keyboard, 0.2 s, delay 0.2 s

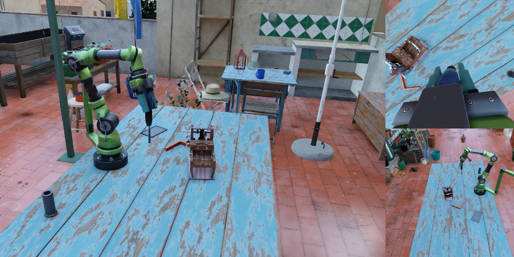R -159 439 1199, 30 93 -22, -59 0 -81, 39. Camera 811, 2 40 92, 100 -4 0

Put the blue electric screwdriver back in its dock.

> a38 r1 s24 e8 x38
